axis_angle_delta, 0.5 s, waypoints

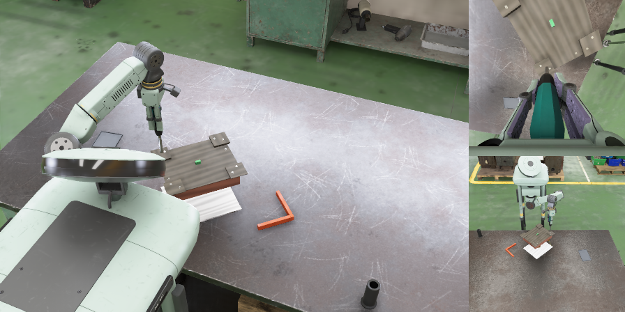R 653 196 343, -1 0 -100, -97 -26 1, 27. Base. Camera -470 -560 1448, 67 29 -69, 39 -92 -1

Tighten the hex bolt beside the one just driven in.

position: 1.2 -0.2 0.1; rotation: 0.01 0.01 1.00 63.8; gripper: 0.0
